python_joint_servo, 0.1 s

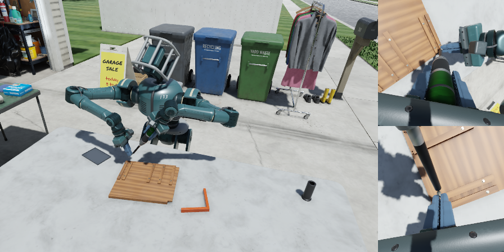R joints 105 36 -107 117 -78 58 -14, 385 -41 96, 0 35 -94, 100 0 0, 2. L joints 104 51 -83 115 -60 70 -142, 387 78 243, 0 -57 -82, -47 -73 50, 35. Torso joints 275. Base. Camera 1360 533 930, -83 -21 -51, -27 96 4
right.servo_j([1.829, 0.634, -1.861, 2.040, -1.360, 1.005, -0.239])
right.gripper.move(0.002)
left.servo_j([1.817, 0.887, -1.443, 2.015, -1.053, 1.227, -2.476])
left.gripper.move(0.035)
torso.move(0.275)
base.move(0.000, 0.000, 0.000)

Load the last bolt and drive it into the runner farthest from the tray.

right.servo_j([1.836, 0.624, -1.852, 2.035, -1.351, 1.013, -0.233])
right.gripper.move(0.000)
left.servo_j([1.817, 0.889, -1.441, 2.015, -1.050, 1.226, -2.477])
left.gripper.move(0.000)
